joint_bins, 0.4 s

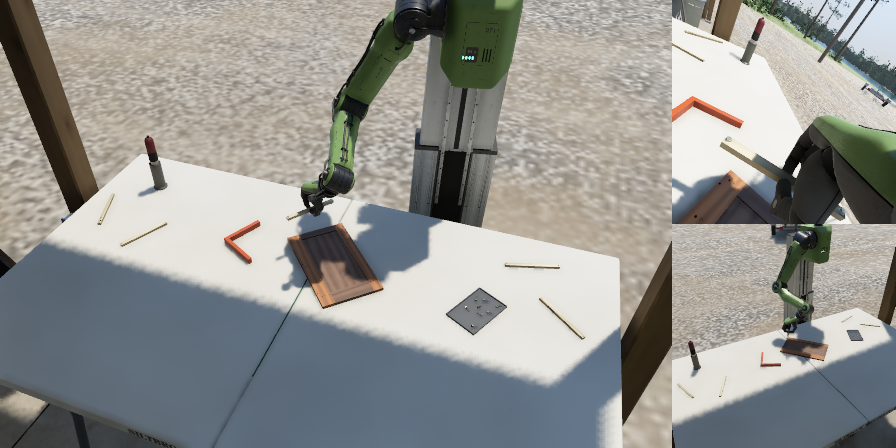R joints -14 29 97 -114 140, 225 -427 124, -4 -9 -100, -76 -65 9, 0, tips 18 36 106, 19 55 108, 6 44 64, -10 42 57. Torso joints 886. Base. Camera 1516 -159 1197, -75 -11 -65, -14 99 -1

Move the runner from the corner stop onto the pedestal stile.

137 118 94 128 147 0 128 128 128 128 128 128 128 128 128 128 128 128 128 128 128 128
